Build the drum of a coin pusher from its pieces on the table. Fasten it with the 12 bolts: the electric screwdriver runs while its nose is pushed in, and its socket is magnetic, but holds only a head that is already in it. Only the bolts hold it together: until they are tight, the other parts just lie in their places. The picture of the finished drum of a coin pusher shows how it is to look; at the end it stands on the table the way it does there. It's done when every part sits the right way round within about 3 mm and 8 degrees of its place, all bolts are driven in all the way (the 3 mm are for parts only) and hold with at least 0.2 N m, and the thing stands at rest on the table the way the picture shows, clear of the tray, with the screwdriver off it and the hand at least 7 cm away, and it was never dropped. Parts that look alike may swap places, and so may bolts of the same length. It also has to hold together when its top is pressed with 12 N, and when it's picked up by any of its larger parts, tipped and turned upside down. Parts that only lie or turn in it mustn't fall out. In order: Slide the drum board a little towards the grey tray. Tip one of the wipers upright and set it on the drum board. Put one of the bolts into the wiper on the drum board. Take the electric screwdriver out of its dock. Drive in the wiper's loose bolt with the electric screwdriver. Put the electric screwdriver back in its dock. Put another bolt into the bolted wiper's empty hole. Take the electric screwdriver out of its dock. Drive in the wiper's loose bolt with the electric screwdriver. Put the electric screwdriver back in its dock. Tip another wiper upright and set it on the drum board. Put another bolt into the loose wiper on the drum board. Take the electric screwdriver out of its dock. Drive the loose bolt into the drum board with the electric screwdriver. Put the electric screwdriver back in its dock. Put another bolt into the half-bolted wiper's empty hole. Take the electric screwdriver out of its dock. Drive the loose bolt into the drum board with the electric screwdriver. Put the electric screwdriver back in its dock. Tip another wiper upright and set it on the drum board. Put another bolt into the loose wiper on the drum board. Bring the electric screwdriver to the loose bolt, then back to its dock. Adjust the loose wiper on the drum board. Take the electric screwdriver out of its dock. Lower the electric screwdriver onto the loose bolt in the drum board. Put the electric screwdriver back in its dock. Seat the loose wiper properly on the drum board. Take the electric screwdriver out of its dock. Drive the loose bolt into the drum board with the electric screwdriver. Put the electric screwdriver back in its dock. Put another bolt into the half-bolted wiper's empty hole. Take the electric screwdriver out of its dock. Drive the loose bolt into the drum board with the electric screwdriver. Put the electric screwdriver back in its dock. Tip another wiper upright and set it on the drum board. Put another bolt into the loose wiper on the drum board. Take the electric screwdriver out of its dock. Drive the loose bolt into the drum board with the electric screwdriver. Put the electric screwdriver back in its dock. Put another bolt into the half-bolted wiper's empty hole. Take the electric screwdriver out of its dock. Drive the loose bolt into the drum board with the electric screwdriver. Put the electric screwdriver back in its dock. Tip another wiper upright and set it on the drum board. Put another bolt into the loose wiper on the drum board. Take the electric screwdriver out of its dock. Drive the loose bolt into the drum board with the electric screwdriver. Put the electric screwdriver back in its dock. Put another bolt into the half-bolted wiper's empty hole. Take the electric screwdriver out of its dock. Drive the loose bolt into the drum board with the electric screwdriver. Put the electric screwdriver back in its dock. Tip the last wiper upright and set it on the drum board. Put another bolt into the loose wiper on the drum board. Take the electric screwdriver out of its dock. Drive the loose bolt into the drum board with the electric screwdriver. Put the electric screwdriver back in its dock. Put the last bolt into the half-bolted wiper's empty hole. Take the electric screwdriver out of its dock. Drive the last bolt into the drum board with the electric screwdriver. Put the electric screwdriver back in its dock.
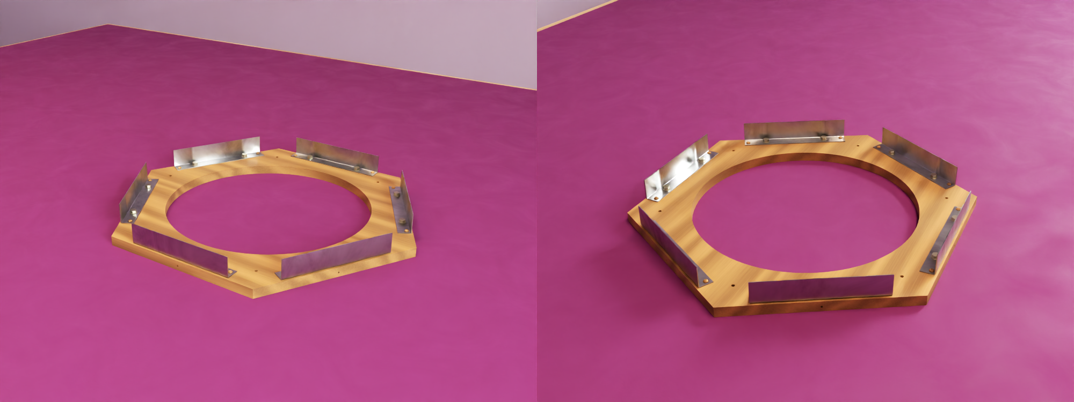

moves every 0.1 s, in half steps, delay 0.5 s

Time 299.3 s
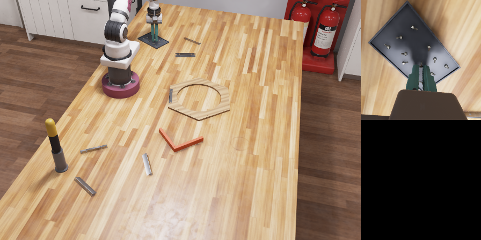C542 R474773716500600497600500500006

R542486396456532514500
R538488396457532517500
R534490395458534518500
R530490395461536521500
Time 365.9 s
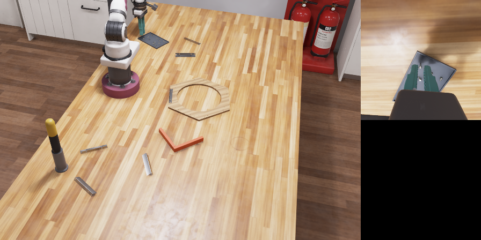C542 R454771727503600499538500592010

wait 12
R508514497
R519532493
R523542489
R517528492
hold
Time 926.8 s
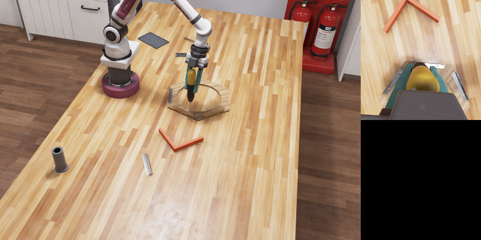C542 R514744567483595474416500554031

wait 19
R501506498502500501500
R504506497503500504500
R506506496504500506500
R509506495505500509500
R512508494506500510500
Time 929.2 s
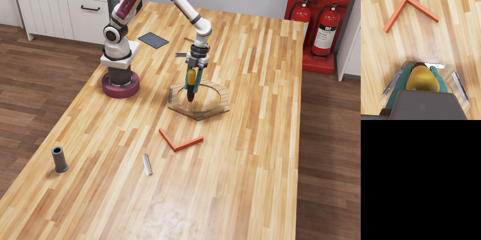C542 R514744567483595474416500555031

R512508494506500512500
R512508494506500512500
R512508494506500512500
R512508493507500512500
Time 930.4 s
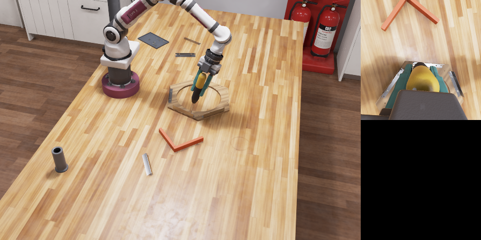C542 R520744564463592485419477553031

R506508496505500509500
R506510496505500509500
R504510495505500509500
R504508495504500506500
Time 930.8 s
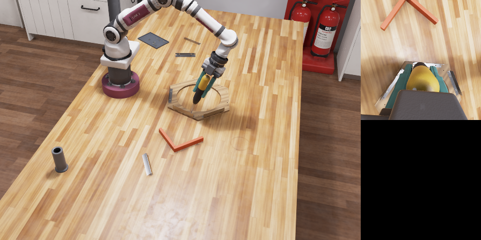C542 R522745563458590487420470553031

R504508497504500506500
R505510498503500508500
R505508498503500508500
R504508497502500505500
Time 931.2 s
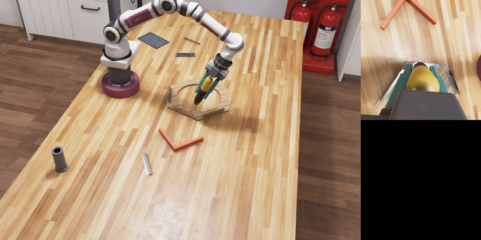C542 R524745562453588490422464552031

R504508497501500503500
R504504495502498501500
R504500495
R504496495
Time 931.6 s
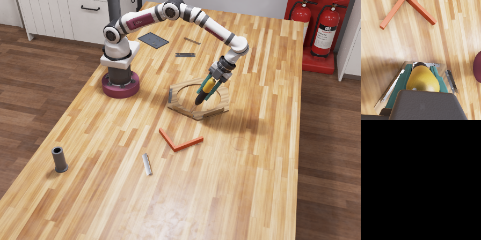C542 R525746561447585492425458551030

R504494497
R506488496
R508484497
R509482495
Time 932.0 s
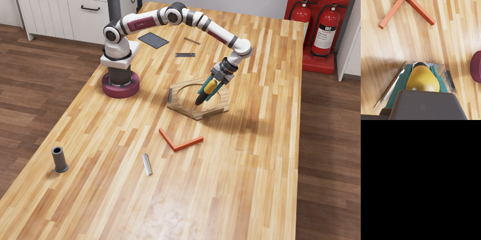C542 R526746561445584494426455550031

R506482496
R505486498
R503494499
hold
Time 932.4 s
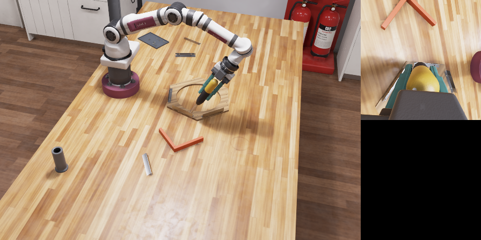C542 R527744560446584493425456550031

hold
hold
hold
hold
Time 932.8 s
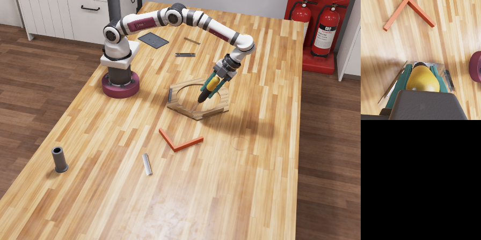C542 R528742559446584493425456550031

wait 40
R498494499
R497484492
R486476482
R456474466504500497500
R430478451509498495500
R416482445512496493500
R411480440513494491500
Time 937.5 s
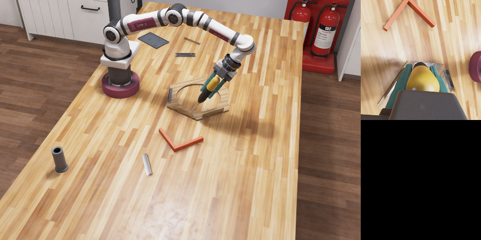C542 R528741559446584493425456550031

R409480439512494488500
R409482439512494488500
R407484443510494487500
R407482445509494486500
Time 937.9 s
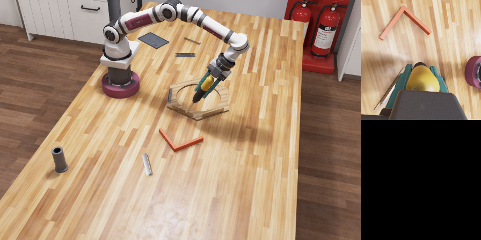C542 R518737551449586496424457548031

R406482447507494486500
R406484447506494487500
R403484448504494486500
R402484449501496485500
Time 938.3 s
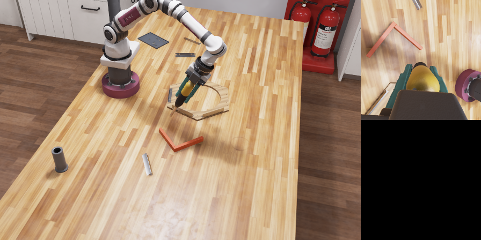C542 R500734539457590502418460541031

R403482452498496486500
R401482453497494488500
R401482453495494487500
R399482452493496486500
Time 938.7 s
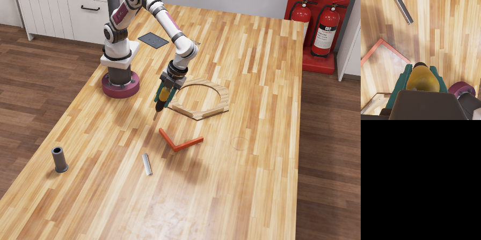C542 R483731530466594505413466536031

R397482456490496489500
R396480458489496490500
R395480459486496491500
R394480458484498492500
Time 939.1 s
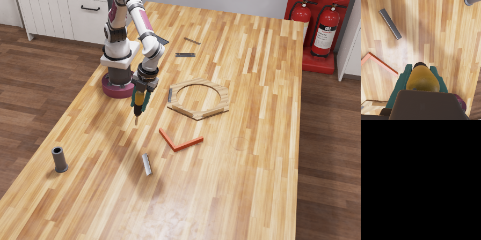C542 R460728518478597504408478532030

R395480459483498494500
R395480459481498498500
R394482461480500500500
R398484463479500501500
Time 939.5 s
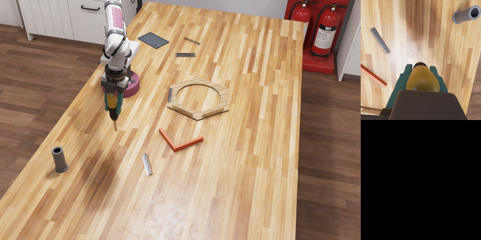C542 R442725511487599499406488531031

R408488465480502504500
R422490468484502506500
R439494474489502504500
R456498477
